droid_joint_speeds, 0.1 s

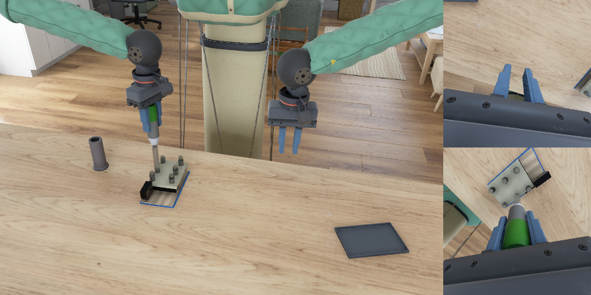R joints 77 38 -104 121 -111 77 17, 580 -68 193, 0 0 -100, 94 -35 0, 31. L joints 84 60 -114 122 70 -67 -105, 588 295 181, 0 0 -100, 15 -99 0, 22. Torso joints 854. Base. Camera 1413 334 721, -81 -21 -55, -24 97 0

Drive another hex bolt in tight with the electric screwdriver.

[0.11, 0.02, 0.05, 0.05, 0.12, 0.06, -0.01, 1.00, 0.00, 0.00, 0.00, 0.01, -0.01, 0.00, 0.01, 0.80, 0.003, 0.000, 0.000, 0.00]
